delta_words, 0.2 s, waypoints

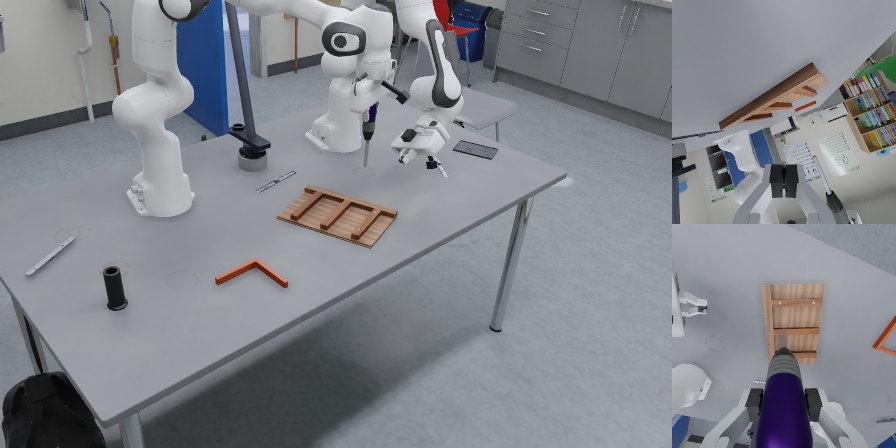R 120 646 1580, 1 100 0, -47 1 -88, 35. L 248 855 1732, -60 52 -61, 49 -36 -79, 2. Camera 986, 2 54 84, 100 -4 0

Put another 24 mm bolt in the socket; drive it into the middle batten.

R up 1 close 34 L left 40 up 1 near 42 tipnear 1 ccw 2 tipleft 11 close 2
